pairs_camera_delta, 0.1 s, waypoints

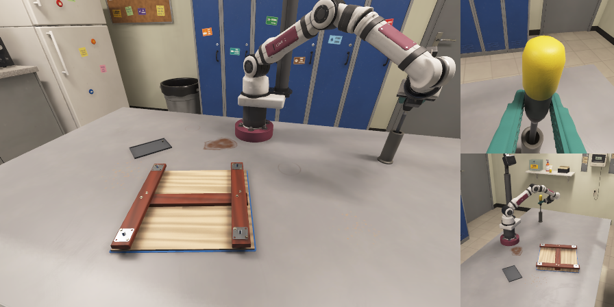R 553 -162 656, 53 3 85, 80 29 -52, 29. Camera 434, -2 -85 -52

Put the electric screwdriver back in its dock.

position x=+1 y=+51 z=+33 rotation rx=-0.4 ry=-0.2 rz=+0.5 grip=-29
